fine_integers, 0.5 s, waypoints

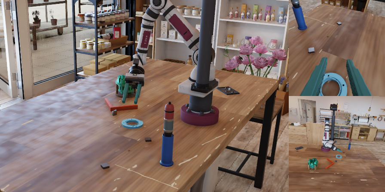R 222 236 114, -30 81 -51, 94 34 -1, 39. Camera -580 1514 665, 47 -82 -33, -86 -51 3
22153,23598,11396,-12626,-17896,-7043,3940

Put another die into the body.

8724,31347,4858,-9171,-18930,-5531,3940
